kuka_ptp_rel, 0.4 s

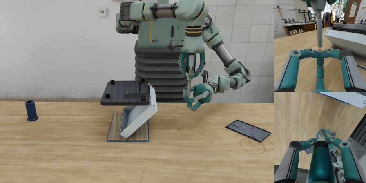R joints 103 -5 -94 59 -111 111 41, 547 86 243, -1 3 -100, -97 23 2, 22, tips 0 -19 146, 20 12 147, -13 9 146. L joints 20 38 -40 113 -144 17 -64, 545 81 125, 71 -71 -7, -60 -64 48, 0, tips 0 8 131, 7 -5 131, -7 -4 130. Torso joints 320. Base. Camera 1416 -90 515, -93 -4 -37, -4 100 -1

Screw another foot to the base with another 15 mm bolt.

R: PTP_REL {A1 0.47, A2 -0.77, A3 -1.30, A4 -1.09, A5 1.68, A6 -0.22, A7 -12.76}
R: GRIP(7.7)
L: PTP_REL {A1 0.08, A2 -0.10, A3 0.01, A4 -0.03, A5 -0.06, A6 0.11, A7 -0.01}
